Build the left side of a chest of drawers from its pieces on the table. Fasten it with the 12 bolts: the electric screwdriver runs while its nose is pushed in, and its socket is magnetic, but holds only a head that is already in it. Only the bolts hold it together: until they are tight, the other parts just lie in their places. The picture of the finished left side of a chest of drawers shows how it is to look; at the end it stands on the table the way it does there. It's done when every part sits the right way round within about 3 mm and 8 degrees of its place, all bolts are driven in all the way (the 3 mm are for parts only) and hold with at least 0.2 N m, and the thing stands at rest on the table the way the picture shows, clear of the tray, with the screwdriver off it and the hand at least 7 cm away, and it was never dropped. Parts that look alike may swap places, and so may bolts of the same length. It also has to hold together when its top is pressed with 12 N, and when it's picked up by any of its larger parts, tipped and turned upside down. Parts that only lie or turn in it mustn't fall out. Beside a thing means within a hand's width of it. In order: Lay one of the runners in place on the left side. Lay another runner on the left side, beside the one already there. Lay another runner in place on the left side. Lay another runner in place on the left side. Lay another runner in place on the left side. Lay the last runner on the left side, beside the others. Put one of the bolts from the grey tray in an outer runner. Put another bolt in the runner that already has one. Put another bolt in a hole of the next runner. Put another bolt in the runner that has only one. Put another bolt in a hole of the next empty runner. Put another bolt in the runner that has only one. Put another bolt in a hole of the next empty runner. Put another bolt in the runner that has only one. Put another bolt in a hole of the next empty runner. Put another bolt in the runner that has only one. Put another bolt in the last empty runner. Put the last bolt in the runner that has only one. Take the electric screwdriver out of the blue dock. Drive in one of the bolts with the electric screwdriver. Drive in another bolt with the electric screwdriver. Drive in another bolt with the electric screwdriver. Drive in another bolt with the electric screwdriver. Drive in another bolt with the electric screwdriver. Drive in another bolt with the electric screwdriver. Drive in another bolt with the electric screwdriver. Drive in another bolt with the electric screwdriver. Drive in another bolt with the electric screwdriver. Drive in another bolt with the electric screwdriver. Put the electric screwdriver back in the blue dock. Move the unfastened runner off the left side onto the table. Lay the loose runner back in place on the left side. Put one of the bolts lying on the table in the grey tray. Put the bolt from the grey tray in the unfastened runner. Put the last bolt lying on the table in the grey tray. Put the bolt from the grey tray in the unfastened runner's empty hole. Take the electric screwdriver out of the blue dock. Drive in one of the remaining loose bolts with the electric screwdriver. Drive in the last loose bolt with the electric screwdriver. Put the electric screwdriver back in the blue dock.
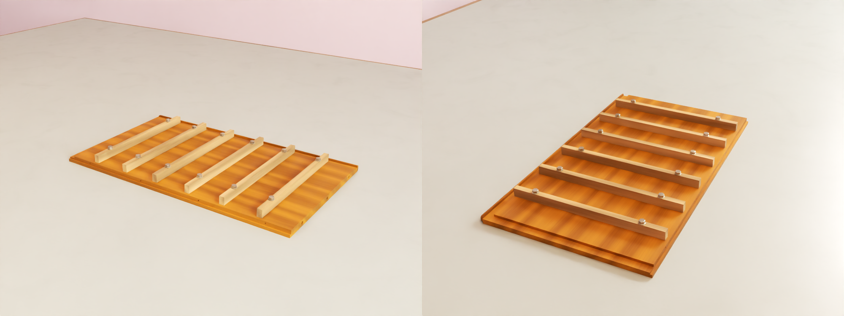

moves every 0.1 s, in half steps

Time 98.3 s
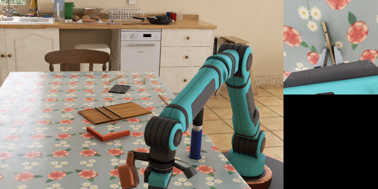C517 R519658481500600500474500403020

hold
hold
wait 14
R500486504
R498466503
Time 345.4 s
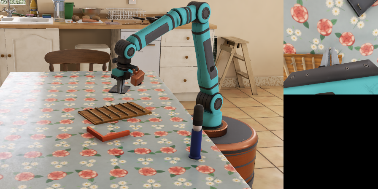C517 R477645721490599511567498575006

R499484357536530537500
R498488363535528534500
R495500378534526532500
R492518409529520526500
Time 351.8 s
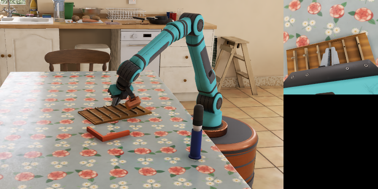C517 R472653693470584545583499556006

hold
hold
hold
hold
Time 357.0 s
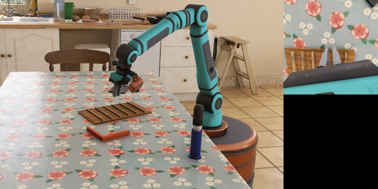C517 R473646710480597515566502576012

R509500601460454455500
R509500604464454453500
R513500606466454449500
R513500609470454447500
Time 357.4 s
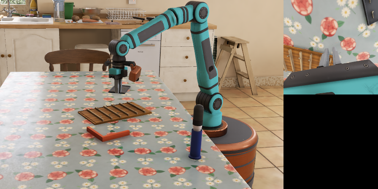C517 R474647725504600492546506589012

R516498612473454447500
R516496615476456444500
R518496616480456442500
R517496613486458441500
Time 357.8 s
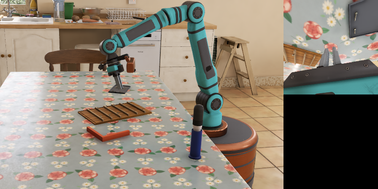C517 R477647743535592481525510596012

R516496608491460444500
R515494595495464452500
R514494578497472460500
R510494554501480472500
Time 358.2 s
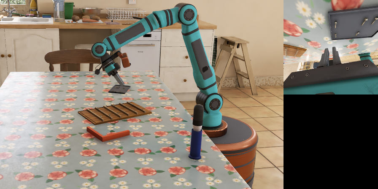C517 R479646758562577486509512599012

hold
R504498512503494492500
hold
R503498502
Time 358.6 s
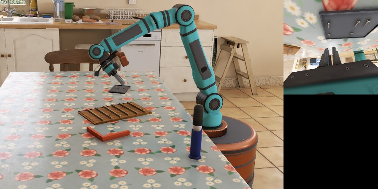C517 R480646762568573489505511599012

hold
hold
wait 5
R500502500
R494516501
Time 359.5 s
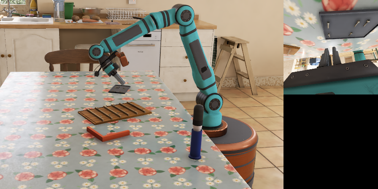C517 R480647762568572489504511599012

R487530501500502500500
R483544504500504500500
R483548504500506500500
R489544502
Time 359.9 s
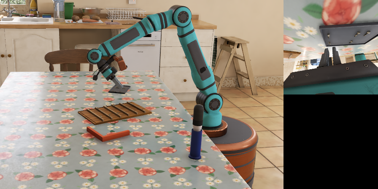C517 R477653763568572488506511599012

R494532501
hold
R502508501
hold
hold
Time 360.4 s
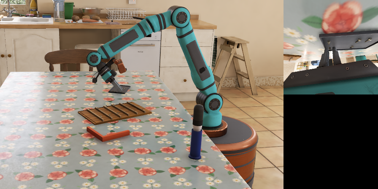C517 R477657763568572487507511599013

R503500499
R503500499502500501500
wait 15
R502498501
R502496501
hold
hold
hold
R503500499
hold
hold
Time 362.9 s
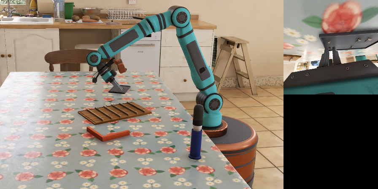C517 R477657763568573488507510599012

R503500499
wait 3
R503500499500500500497
hold
R502500501500500500497
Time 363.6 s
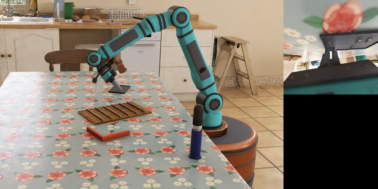C517 R477657763568572488507510599009

hold
hold
R503500499
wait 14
R503494499500502504500
R502478497501502513500
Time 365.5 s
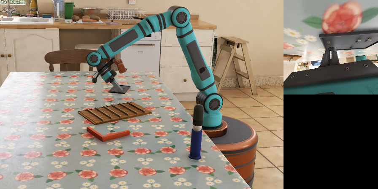C517 R476657763567573487507510599007

R503460485502506523500
R505448458503512535500
R509452427503520543500
R513466394506526547500
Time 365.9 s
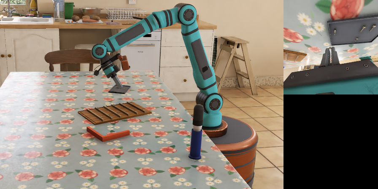C517 R477650756553584485512510599007

R517480373508532546500
R521486364510534547500
R522488362511536545500
R524488363513536546500
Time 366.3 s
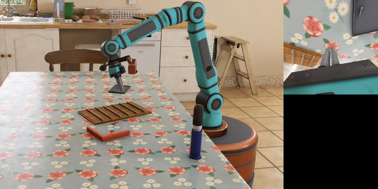C517 R479648738531594484525508596007

R524490363517538544500
R525490361518538542500
R525488361521538542500
R526488364521536542500
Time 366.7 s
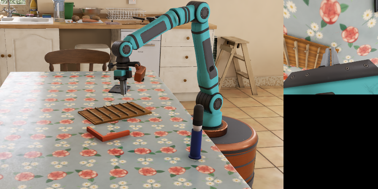C517 R482647714503600493545505589007

R526486367523536541500
R527488373526538538500
R527488373528538537500
R527490373530538534500
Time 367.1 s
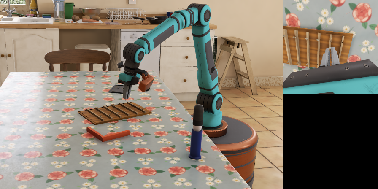C517 R486645694483598510562502579007

R529488374533538533500
R531486375534538532500
R529490381534538529500
R523504394533536526500
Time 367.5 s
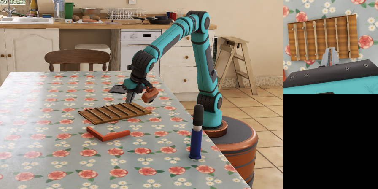C517 R490644674472590533576500565007

R514518419527530520500
R502534456
R495534490510510506500
R494524506
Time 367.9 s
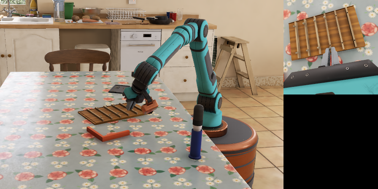C517 R490648666470584545583499556007

hold
hold
hold
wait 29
R497498505
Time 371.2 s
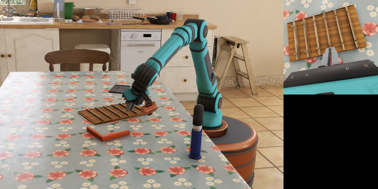C517 R490650667470584546583499556007

R494498510
R489500514
R489500514
R491504513
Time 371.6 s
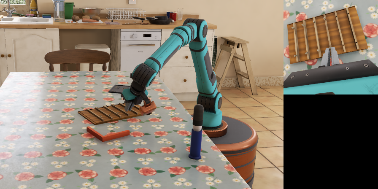C517 R489650668470584546583499556007

R492506512
R495506511
hold
hold
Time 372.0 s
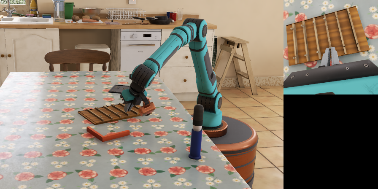C517 R488651669470584546583499556007

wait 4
R502502501
R502506501
R502508501
hold
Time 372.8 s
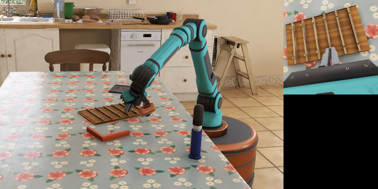C517 R488652669470584546583499556007

hold
hold
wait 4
R500498504
hold
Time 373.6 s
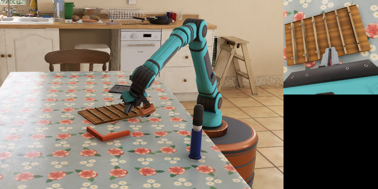C517 R488653669470584546583499556007

R500498504500500500506
hold
hold
hold
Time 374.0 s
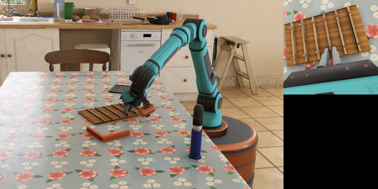C517 R488653670470584546583499556013

hold
hold
hold
hold
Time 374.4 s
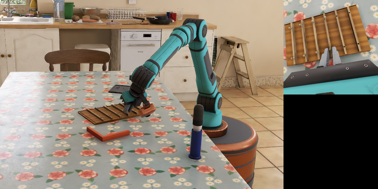C517 R488653670470584546583499556013

hold
hold
hold
hold
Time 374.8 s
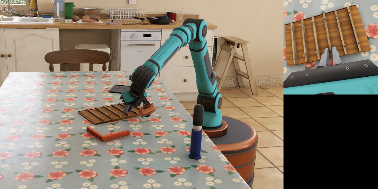C517 R488653670470584546583499556013

hold
hold
hold
hold
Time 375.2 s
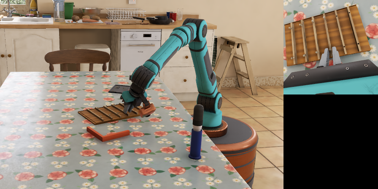C517 R488653670470584546583499556013

hold
hold
hold
hold
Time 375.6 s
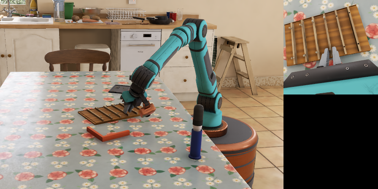C517 R488653670470584546583499556013

hold
hold
hold
hold
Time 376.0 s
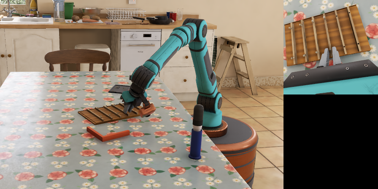C517 R488653670470584546583499556013

hold
hold
hold
hold
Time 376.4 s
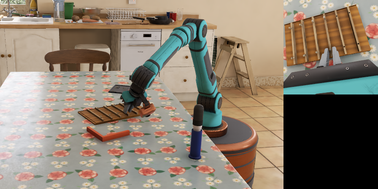C517 R488653670470584546583499556013

hold
hold
hold
hold
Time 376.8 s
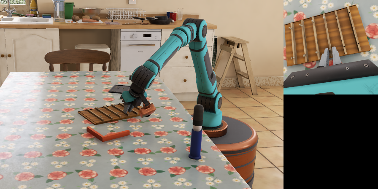C517 R488653670470584546583499556013

hold
hold
hold
hold
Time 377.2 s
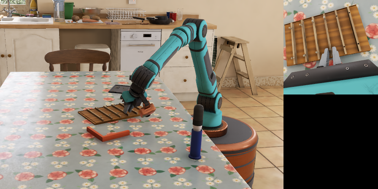C517 R488653670470584546583499556013

hold
hold
hold
hold
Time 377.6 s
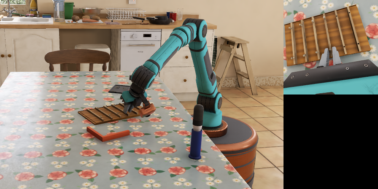C517 R488653670470584546583499556013

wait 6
R501486503
R501468503498498499500
R497454519492494497500
R489450547482486491500
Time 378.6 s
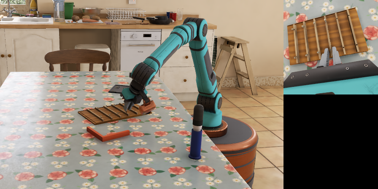C517 R488650670470584545582499557013

R479460581471478482500
R472478610464470474500
R470494624460466470500
R469504630457464467500
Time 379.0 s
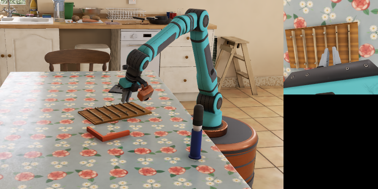C517 R484646687477594523572501569013

R469504630458464466500
R466502630460464462500
R469500630463464462500
R469498630465466458500
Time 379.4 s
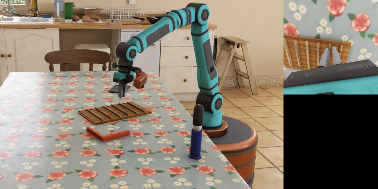C517 R479647707494600498558505581013

R473498630466466457500
R475496631469466456500
R477496632470466454500
R477496635473466454500
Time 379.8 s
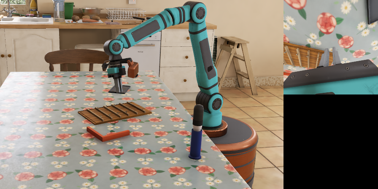C517 R476647725516597483545508589013

R476498637476468452500
R475500639480468449500
R477500635484468451500
R479496629485470453500
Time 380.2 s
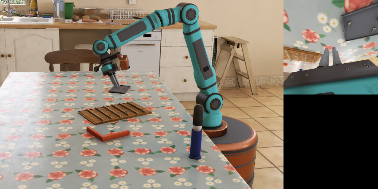C517 R472647749547585475530511595013

R482496612490474460500
R488496590494480465500
R494498561497484475500
hold
